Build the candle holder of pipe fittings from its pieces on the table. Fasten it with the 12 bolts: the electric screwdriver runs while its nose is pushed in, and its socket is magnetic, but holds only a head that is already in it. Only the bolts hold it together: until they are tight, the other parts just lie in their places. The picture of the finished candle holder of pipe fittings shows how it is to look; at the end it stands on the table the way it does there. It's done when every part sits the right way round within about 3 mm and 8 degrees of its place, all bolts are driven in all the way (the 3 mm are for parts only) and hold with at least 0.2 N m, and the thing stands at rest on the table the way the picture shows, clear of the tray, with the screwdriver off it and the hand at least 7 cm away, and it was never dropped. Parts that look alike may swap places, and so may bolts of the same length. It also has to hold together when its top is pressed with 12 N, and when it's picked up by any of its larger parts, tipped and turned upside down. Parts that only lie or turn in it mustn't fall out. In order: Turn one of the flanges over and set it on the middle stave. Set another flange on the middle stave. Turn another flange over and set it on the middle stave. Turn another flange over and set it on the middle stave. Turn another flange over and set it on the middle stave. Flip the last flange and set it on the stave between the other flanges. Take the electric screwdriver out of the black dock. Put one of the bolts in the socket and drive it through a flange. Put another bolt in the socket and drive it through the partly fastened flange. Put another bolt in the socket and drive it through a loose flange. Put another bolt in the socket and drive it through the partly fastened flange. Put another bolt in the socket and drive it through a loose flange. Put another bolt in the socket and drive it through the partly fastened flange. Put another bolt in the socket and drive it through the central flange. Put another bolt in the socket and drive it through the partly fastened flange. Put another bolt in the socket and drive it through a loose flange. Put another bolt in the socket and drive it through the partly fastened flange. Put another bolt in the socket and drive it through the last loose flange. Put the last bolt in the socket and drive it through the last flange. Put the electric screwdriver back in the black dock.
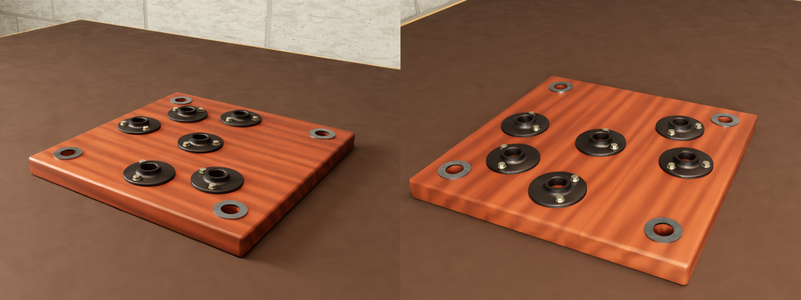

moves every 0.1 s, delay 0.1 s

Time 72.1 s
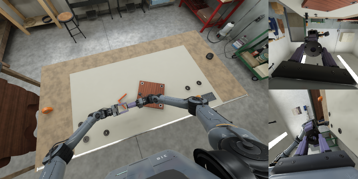C569 R487697287405500468503600492037e595631276 L487697287595500532469483593060e409634211

R499500500500500500496
hold
hold
hold
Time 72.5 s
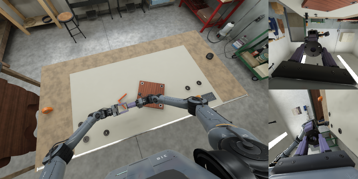C569 R487697287405500468503600492037e594631276 L487697287595500532469483593060e409634211

hold
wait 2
R501500500500500500496
hold
R500500500500500500496
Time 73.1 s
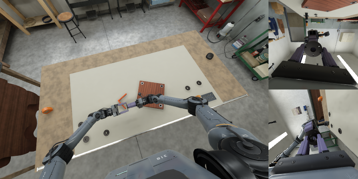C569 R487697287405500468503600492029e594631276 L487697287595500532469483593060e409634211

hold
R499500500500500500496
hold
R500500500500500500496
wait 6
L500500500500500500517
hold
hold
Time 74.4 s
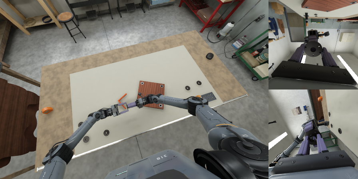C569 R487697287405500468503600492027e594631276 L487697287595500532469483593060e409634211

hold
hold
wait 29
R502500501 L499500500
R505500502 L495499499
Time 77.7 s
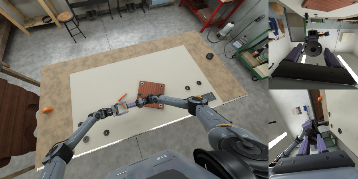C569 R487697287405500468503600492027e594631276 L487697287595500532469483593077e409634211

R510502504499500498500 L488500496
R514505507496500494500 L481500493500500502500
R518509510492501488500 L476501490500500506500
R520513514487502482500 L473502488501500511500
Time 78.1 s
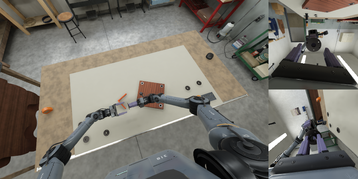C569 R491698289405503468507599489027e597630277 L482697285595502532469482593077e406633210

R520517516484503477500 L471504486501501518500
R520520518482506473500 L470504484500502526500e463470483
R519521519481508471500 L470505483500503530500
R519523518481510471500 L470505482500504532500
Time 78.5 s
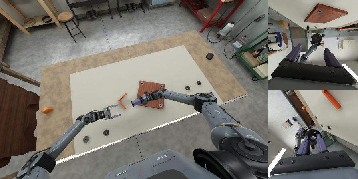C569 R499704295408524470533589470027e602625280 L471698280592522531474476593077e392623202

R519523518482513471500 L470505482499505532500
R519522518484516471500 L468505481498506532500
R520521519485517471500 L467504481497507532500
R520522520486519472500 L467504481496508532500
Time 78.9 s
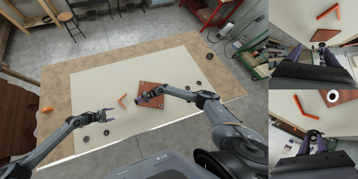C569 R508715304423559475559550437027e603622283 L456700271569568524497469595077e381610197

R520521520488521473500 L467503482496509532500
R521521518490523473500 L467502480494510531500
R522520519492524474500 L469501481493510529500
R521519519494525475500 L472500483494509526500
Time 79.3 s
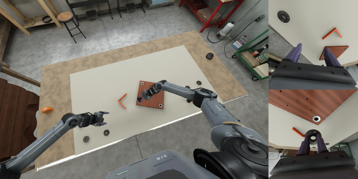C569 R518725313447583483548512413027e599621286 L441701262532594511522481596077e378604200

R522519519496526475500 L478500487495507520500
R522519519498527475500 L485500492496504514500
R520517518500526478500 L492500496497502508500
R518515515502523481500 L497501498498501503500
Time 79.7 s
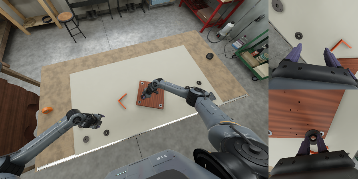C569 R527734321477597492510495401027e589623287 L431701256502600502536497593077e380604207

R514513511503518485500
R509509508502512491500
R505504505502507495500 L501500501
R502501502
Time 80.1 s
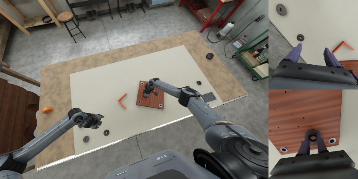C569 R533739327498600499481499402027e580625288 L430701255500600500537500593077e380604208

hold
hold
hold
hold
B500498500
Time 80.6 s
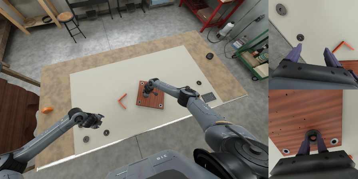C569 R534739327500600500479500402027e579625288 L430701255500600500536500593077e380604208

B502490500
B505476500
B509462500
B511451499
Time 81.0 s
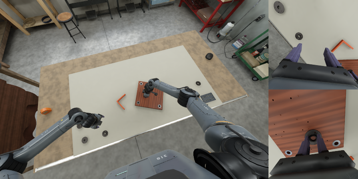C569 R531739328499600500478500402027e577625288 L427700258500600500538500593077e377604212

B512445499
B512445500
R500500500 B511448500
B510455500
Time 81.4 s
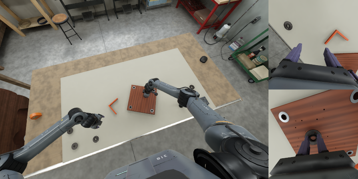C568 R537736333500600500477500403027e579622290 L432697263500600500539500592077e378601215

B507467500
B504481500
hold
hold
